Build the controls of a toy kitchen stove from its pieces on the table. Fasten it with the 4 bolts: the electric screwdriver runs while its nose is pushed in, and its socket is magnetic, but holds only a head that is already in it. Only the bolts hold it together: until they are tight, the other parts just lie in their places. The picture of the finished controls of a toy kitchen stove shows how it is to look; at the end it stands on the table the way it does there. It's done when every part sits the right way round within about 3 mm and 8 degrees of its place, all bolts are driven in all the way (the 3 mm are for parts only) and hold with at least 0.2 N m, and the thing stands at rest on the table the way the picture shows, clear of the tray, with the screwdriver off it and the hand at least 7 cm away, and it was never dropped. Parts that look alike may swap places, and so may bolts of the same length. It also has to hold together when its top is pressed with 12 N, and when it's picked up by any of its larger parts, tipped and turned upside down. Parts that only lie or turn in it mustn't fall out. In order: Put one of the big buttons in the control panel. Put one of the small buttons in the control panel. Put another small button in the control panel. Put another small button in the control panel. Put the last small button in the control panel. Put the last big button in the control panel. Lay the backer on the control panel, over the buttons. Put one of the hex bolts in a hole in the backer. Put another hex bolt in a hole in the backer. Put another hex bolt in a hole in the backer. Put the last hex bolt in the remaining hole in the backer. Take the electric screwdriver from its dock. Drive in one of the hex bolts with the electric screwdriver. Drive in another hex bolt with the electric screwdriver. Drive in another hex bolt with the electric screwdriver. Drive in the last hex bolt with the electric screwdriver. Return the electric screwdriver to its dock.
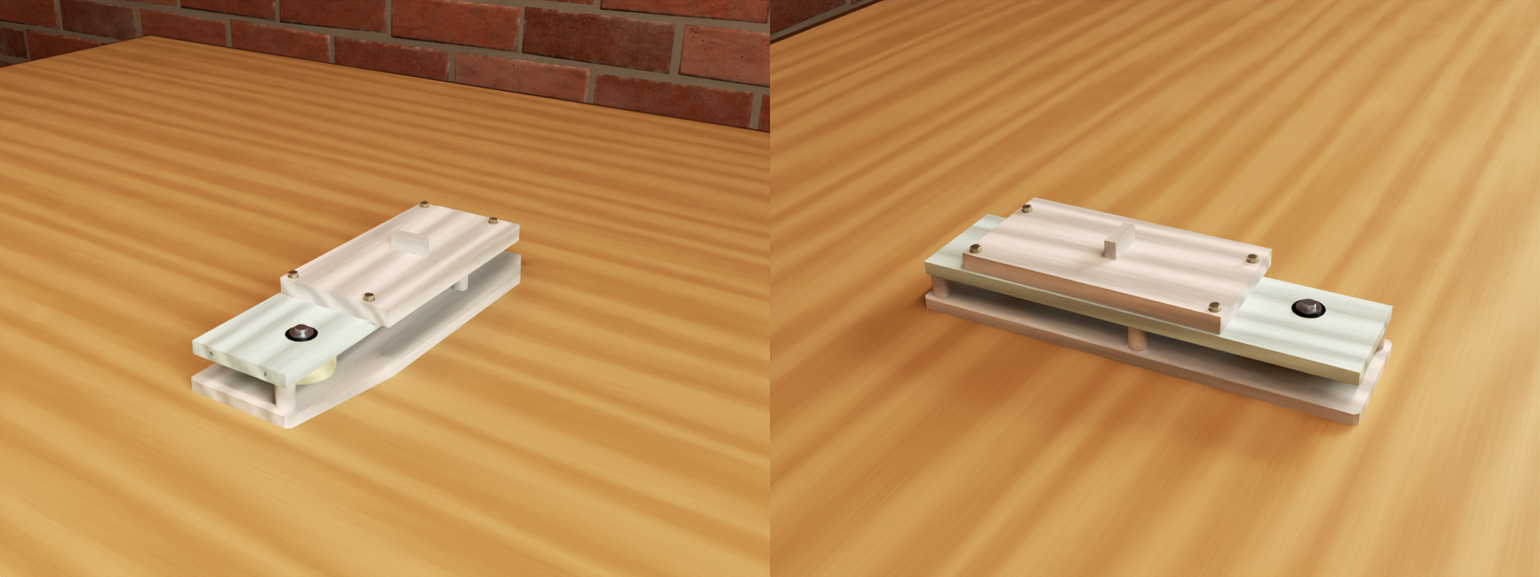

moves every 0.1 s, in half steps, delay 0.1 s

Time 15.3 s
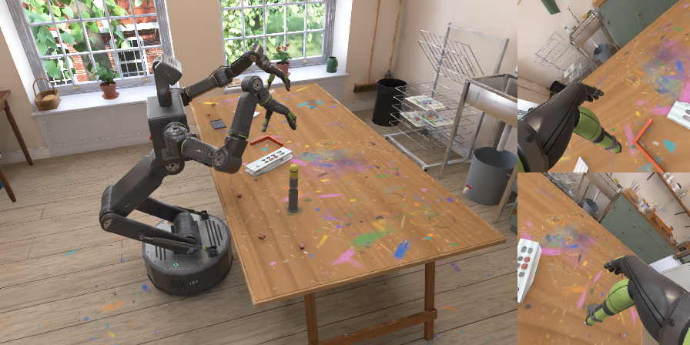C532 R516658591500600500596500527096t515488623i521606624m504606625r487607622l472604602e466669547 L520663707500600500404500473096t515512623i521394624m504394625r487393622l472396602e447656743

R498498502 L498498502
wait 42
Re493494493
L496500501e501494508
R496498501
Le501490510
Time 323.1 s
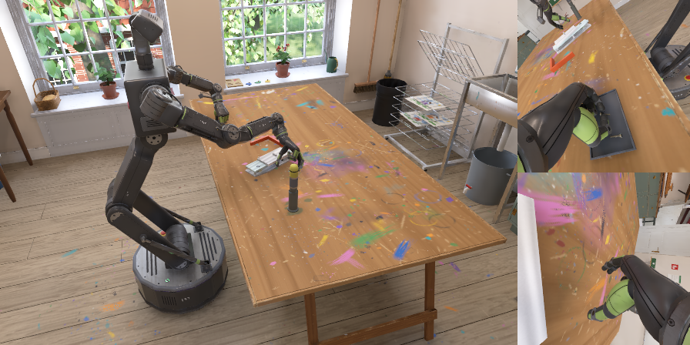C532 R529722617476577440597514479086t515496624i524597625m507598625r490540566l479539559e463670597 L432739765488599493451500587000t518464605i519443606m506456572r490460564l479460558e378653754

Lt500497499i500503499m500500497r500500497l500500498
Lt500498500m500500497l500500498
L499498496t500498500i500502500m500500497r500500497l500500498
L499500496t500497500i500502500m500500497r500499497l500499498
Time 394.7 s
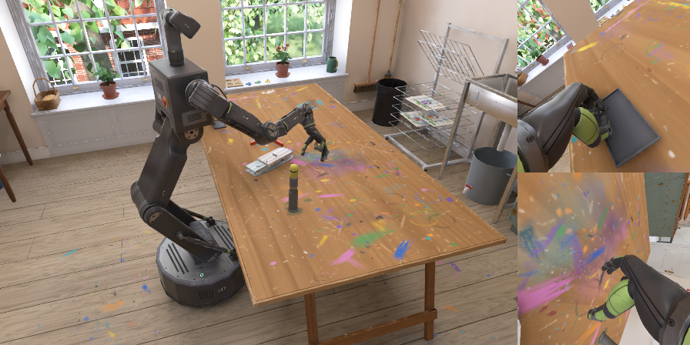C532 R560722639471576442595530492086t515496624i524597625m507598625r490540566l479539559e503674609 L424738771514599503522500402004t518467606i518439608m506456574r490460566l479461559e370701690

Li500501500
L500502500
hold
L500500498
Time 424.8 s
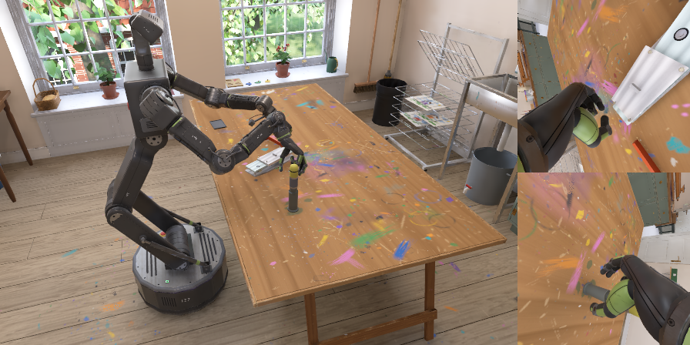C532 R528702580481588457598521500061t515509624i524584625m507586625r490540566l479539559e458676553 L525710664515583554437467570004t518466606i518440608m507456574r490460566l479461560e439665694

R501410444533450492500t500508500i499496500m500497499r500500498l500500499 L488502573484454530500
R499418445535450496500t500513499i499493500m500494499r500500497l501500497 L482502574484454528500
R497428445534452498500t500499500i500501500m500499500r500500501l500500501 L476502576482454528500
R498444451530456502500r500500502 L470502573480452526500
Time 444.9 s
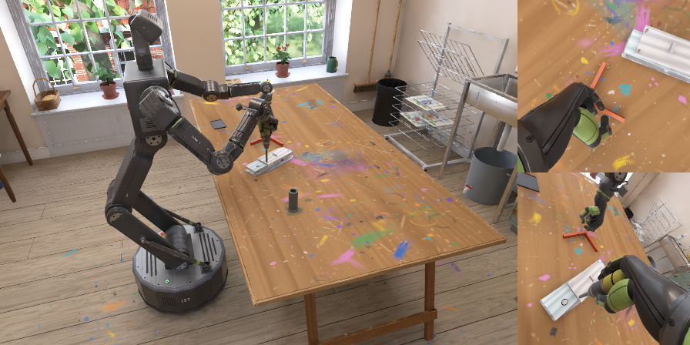C532 R503692636500600500542500591025t516528623i524567625m506570625r490543556l478542551e457679559 L497717707439573469423437503004t518466606i518440608m507456574r490460566l479461560e433663713

hold
hold
R496512497
hold
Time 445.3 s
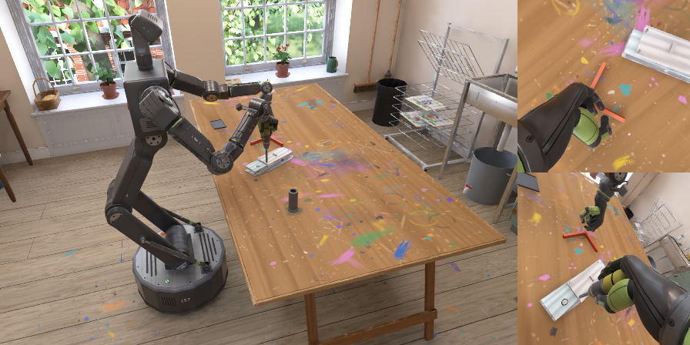C532 R503692636499600500542500591025t516528623i524567625m506570625r490543556l478542551e457679559 L497717707439573469423437503004t518466606i518440608m507456574r490460566l479461560e433663713

hold
hold
hold
R498512498
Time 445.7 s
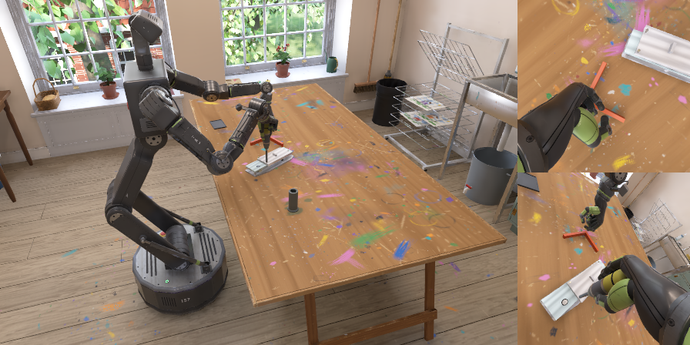C532 R503692636500600500542500591025t516528623i524567625m506570625r490543556l478542551e457679559 L497717707439573469423437503004t518466606i518440608m507456574r490460566l479461560e433663713

hold
hold
hold
hold
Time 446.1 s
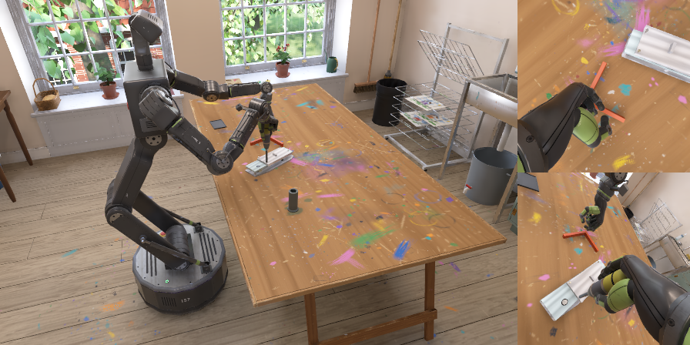C532 R503692636500600500542500591025t516528623i524567625m506570625r490543556l478542551e457679559 L497717707439573469423437503004t518466606i518440608m507456574r490460566l479461560e433663713

R496512497
hold
hold
hold
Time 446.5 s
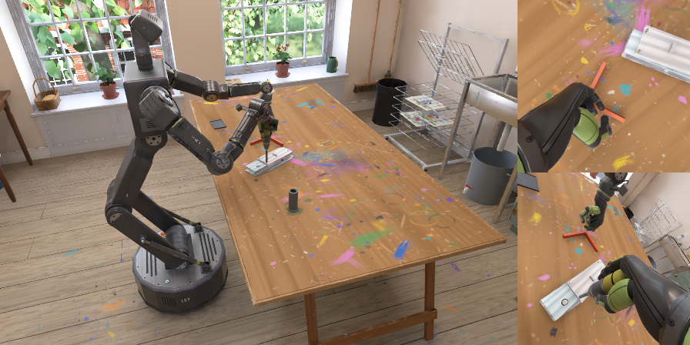C532 R503692636499600500542500591025t516528623i524567625m506570625r490543556l478542551e457679559 L497717707439573469423437503004t518466606i518440608m507456574r490460566l479461560e433663713

hold
hold
hold
R496512497
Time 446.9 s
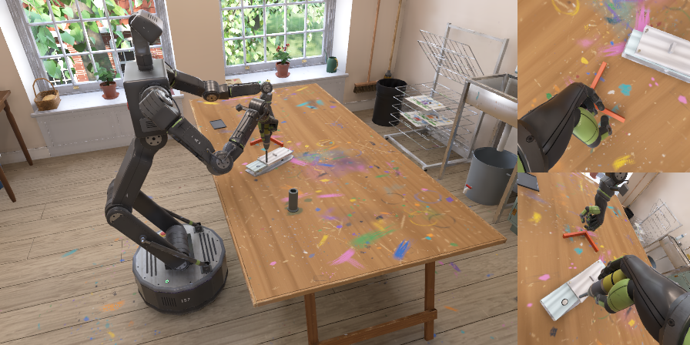C532 R503692636499600500542500591025t516528623i524567625m506570625r490543556l478542551e457679559 L497717707439573469423437503004t518466606i518440608m507456574r490460566l479461560e433663713

hold
hold
hold
hold
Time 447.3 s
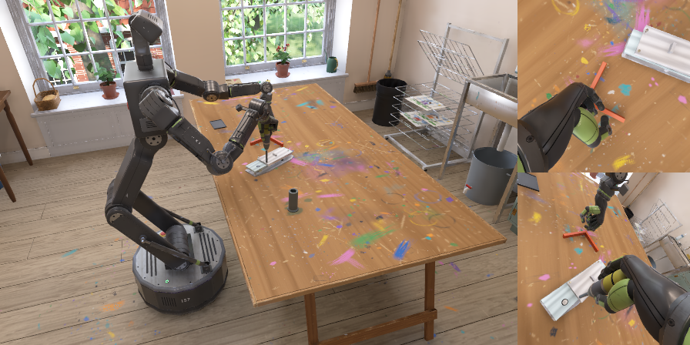C532 R503692636500600500542500591025t516528623i524567625m506570625r490543556l478542551e457680559 L497717707439573469423437503004t518466606i518440608m507456574r490460566l479461560e433663713

R496512497
hold
hold
hold
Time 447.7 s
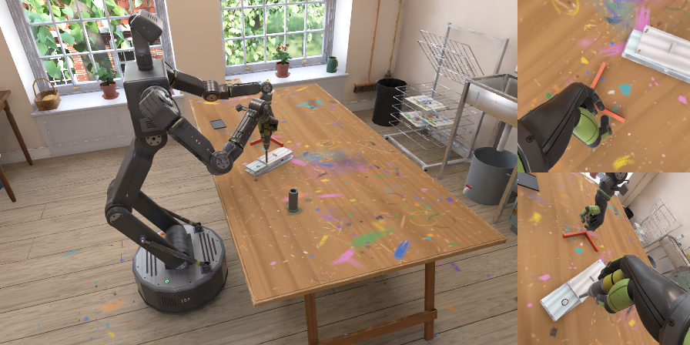C532 R503693636500600500542500591025t516528623i524567625m506570625r490543556l478542551e457680559 L497717707439573469423437503004t518466606i518440608m507456574r490460566l479461560e433663713

R498512498
R499512496t510526491i498490497
Rt514526492
Rt509526491
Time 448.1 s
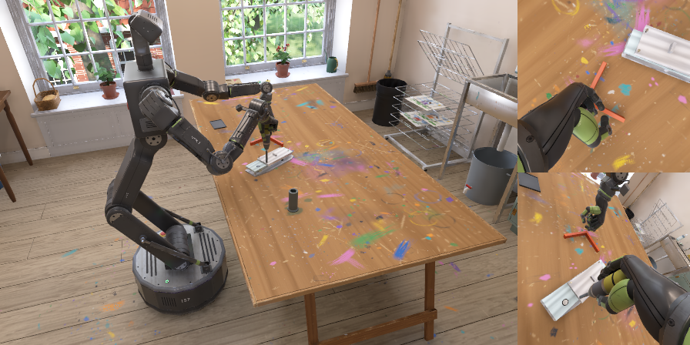C532 R503693636499600501541500591025t512528623i524567625m507570625r490543556l478542551e457680559 L497717707439573469423437503004t518466606i518440608m507456574r490460566l479461560e433663713

R496512497i497488497
hold
hold
Rt503526491i498486496
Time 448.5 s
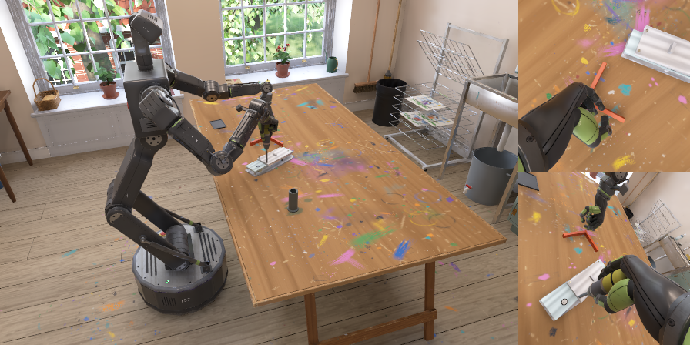C532 R503693636500600501542500591026t517528623i524568625m506569625r490543556l478542551e456680559 L497717707439573469423437503004t518466606i518440608m507456574r490460566l479461560e433663713

hold
hold
Re522464456
hold
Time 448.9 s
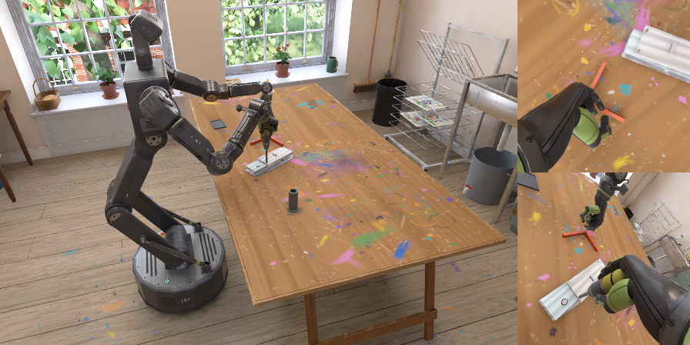C532 R503693636500600501542500591025t517528623i524568625m506569625r490543556l478542551e456680559 L497717707439573469423437503004t518466606i518440608m507456574r490460566l479461560e433663713

hold
Rt502526491
hold
hold
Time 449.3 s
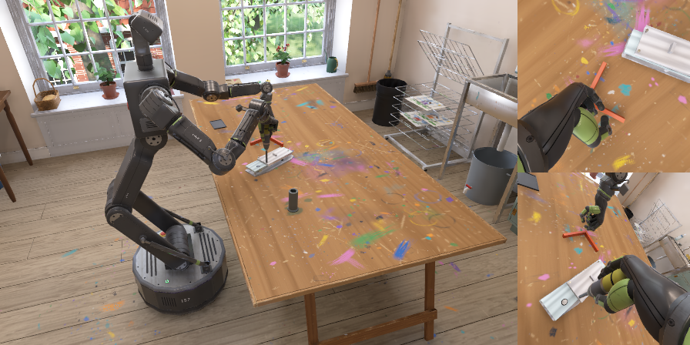C532 R503693636500600501542499591025t517528623i524568625m506569625r490543556l478542551e460675554 L497717707439573469423437503004t518466606i518440608m507456574r490460566l479461560e433663713

hold
hold
hold
R492508501496500499500
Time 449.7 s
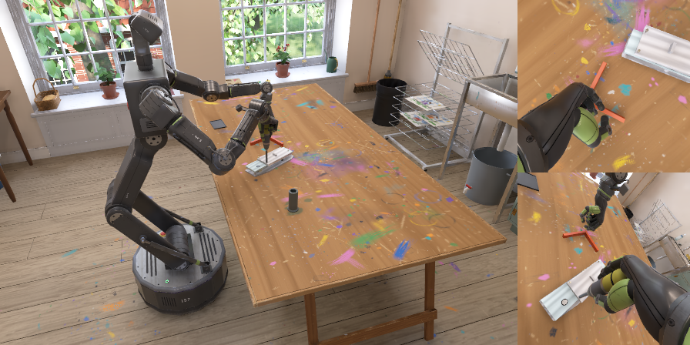C532 R503693636500600501542499591025t517528623i524568625m506569625r490543556l478542551e460675554 L497717707439573469423437503004t518466606i518440608m507456574r490460566l479461560e433663713

R487502508489500492500
R480498517483500488500t502525491
R473500525482500485500
R470506526480500483500
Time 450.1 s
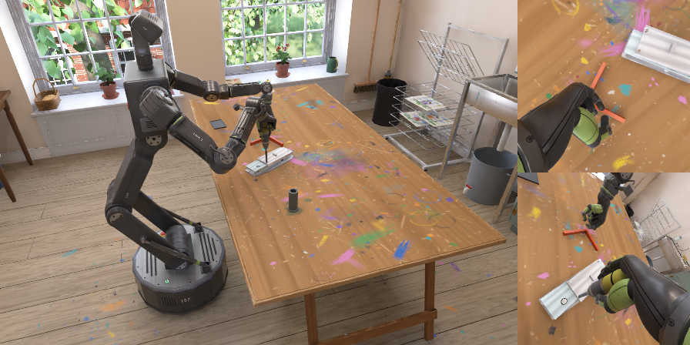C532 R501692638505600494542503591025t517528623i524568625m506569625r490543556l478542551e461674556 L497717707439573469423437503004t518466606i518440608m507456574r490460566l479461560e433663713

R470508526478500481500
R473508525478500481500
R475508523480500483500
R477508519484500486500t502525491
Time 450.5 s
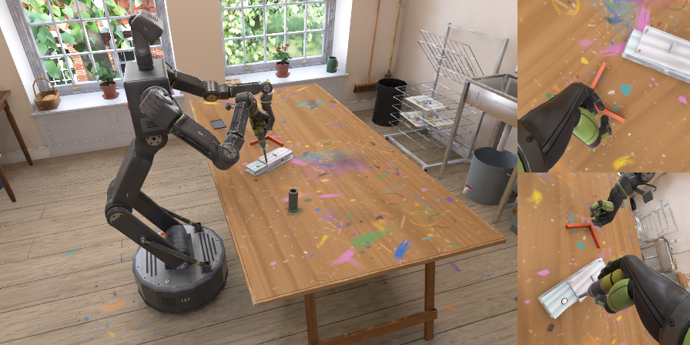C532 R497693643518596480543511590025t517528623i524568625m506569625r490543556l478542551e463674563 L497717707439573469423437503004t518466606i518440608m507456574r490460566l479461560e433663713

R480506516487500488500
R485498510491500493500t501525491
R491488507
R496478503502500502500
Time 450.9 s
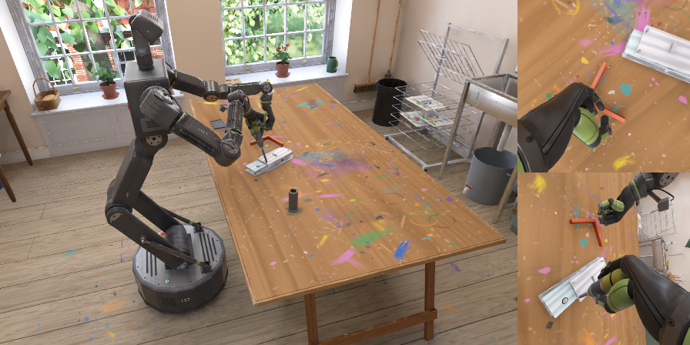C532 R493694646527592470544516588025t517528623i524568625m506569625r490543556l478542551e464674569 L497717707439573469423437503004t518466606i518440608m507456574r490460566l479461560e433663713

R496468501507500507500m500487495
R498464498513500510500
R501466494518500515500
R505472491522500519500
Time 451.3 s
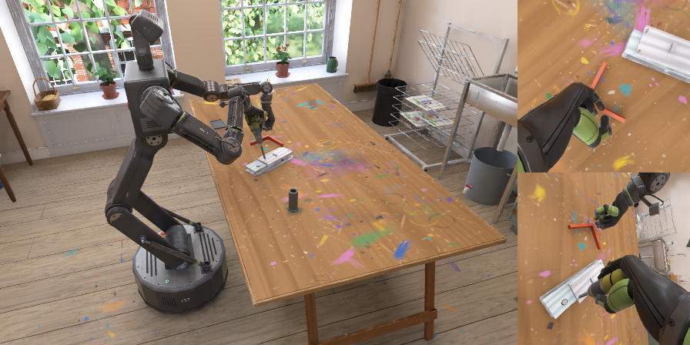C532 R492689647523594474543514589025t517528623i524568625m506569625r490543556l478542551e465672570 L497717707439573469423437503004t518466606i518440608m507456574r490460566l479461560e433663713

R506476489525500521500
R506482487523500521500
R506488489520500519500
R503494494516500514500
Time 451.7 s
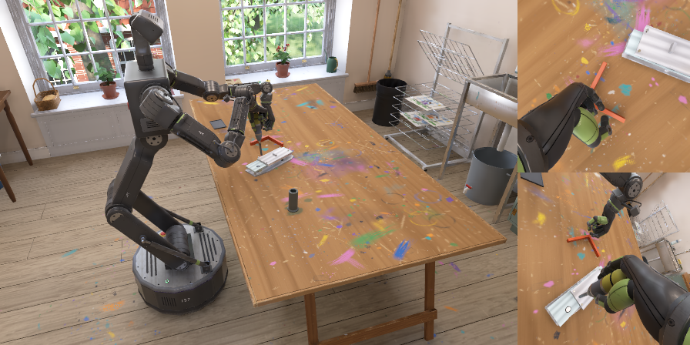C532 R493685646508599491542505591025t517528623i524568625m506569625r490543556l478542551e463674565 L497717707439573469423437503004t518466606i518440608m507456574r490460566l479461560e433663713

R501500496515500510500
R498506498509500507500
R496510499
R496510501
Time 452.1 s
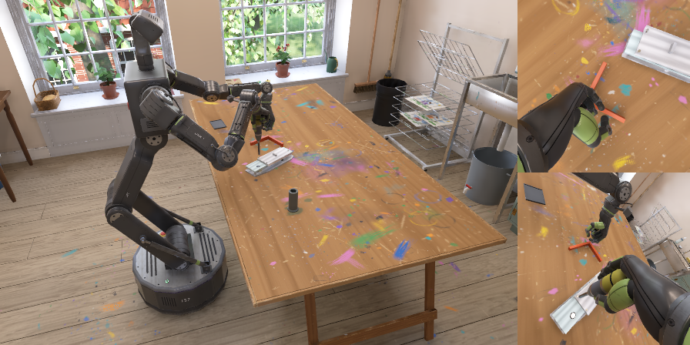C532 R494686645499600501542499591025t516528623i524568625m506569625r490543556l478542551e461676562 L497717707439573469423437503004t518466606i518440608m507456574r490460566l479461560e433663713

hold
hold
hold
hold
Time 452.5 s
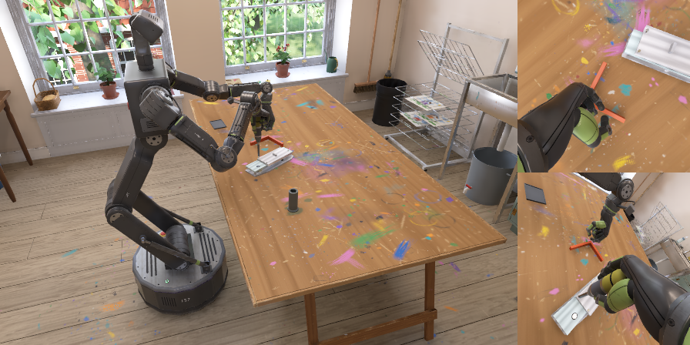C532 R493688645499600501542500591025t516528623i524568625m506569625r490543556l478542551e460677562 L497717707439573469423437503004t518466606i518440608m507456574r490460566l479461560e433663713

Ri497486496
hold
hold
hold
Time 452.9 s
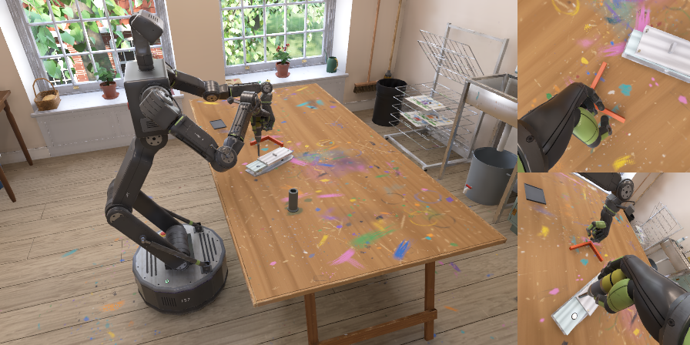C532 R493688645499600501542499591026t516528623i524568625m506569625r490543556l478542551e460677562 L497717707439573469423437503004t518466606i518440608m507456574r490460566l479461560e433663713

Rt501525491
hold
hold
hold
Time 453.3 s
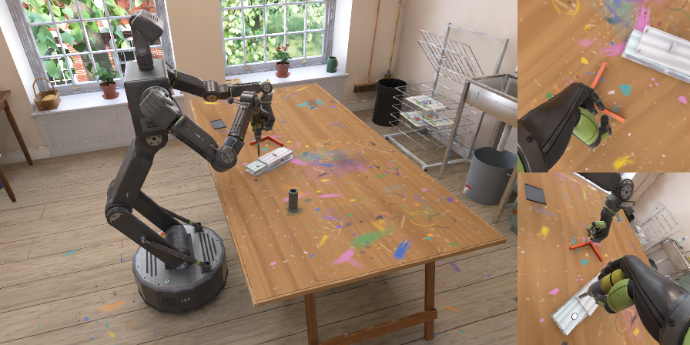C532 R493688646499600501542499591026t516528623i524568625m506569625r490543556l478542551e460677562 L497717707439573469423437503004t518466606i518440608m507456574r490460566l479461560e433663713

hold
Ri498487496
R498498502
R497500504
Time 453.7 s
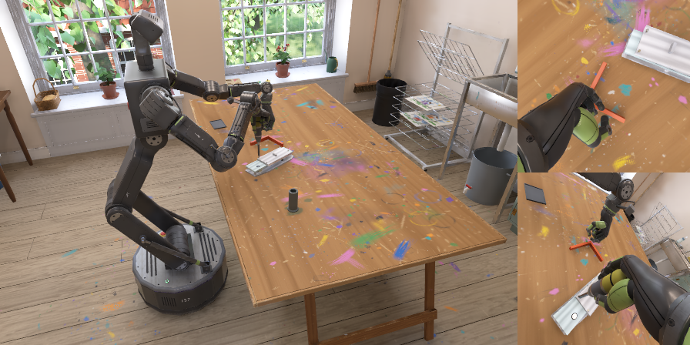C532 R493688646499600501542499591026t516528623i524568625m506569625r490543556l478542551e460677562 L497717707439573469423437503004t518466606i518440608m507456574r490460566l479461560e433663713

R498502502
hold
R496500497
hold
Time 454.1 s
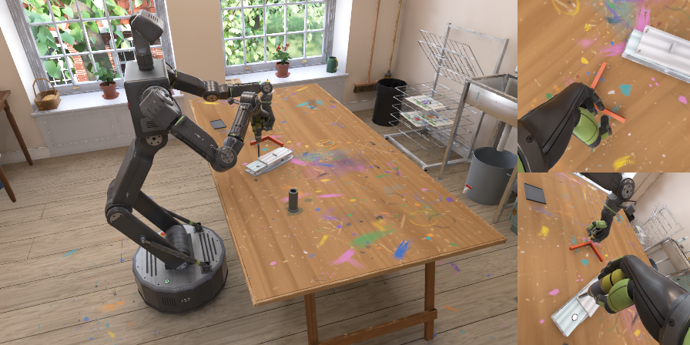C532 R493688646499600501542499591026t516528623i524568625m506569625r490543556l478542551e460677562 L497717707439573469423437503004t518466606i518440608m507456574r490460566l479461560e433663713

R498500500
hold
R498498500
hold
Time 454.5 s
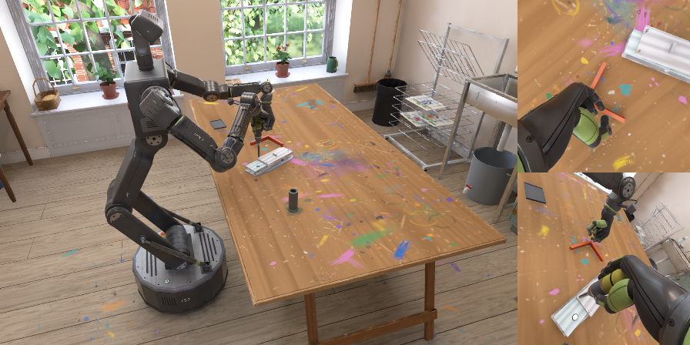C532 R493689646499600501542499591026t516528623i524568625m506569625r490543556l478542551e460677562 L497717707439573469423437503004t518466606i518440608m507456574r490460566l479461560e433663713

R498498498
hold
hold
R498496500
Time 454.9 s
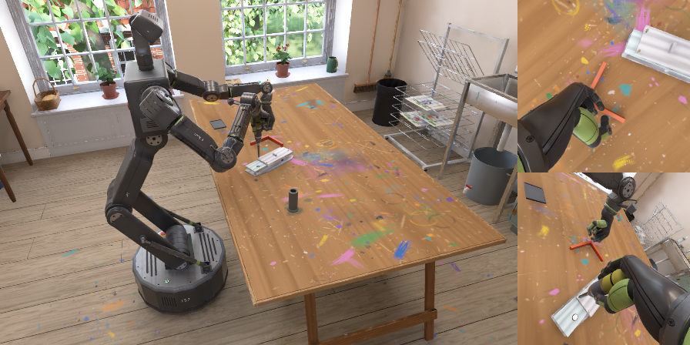C532 R493689646499600501542499591025t516528623i524568625m506569625r490543556l478542551e460677562 L497717707439573469423437503004t518466606i518440608m507456574r490460566l479461560e433663713

hold
hold
hold
hold
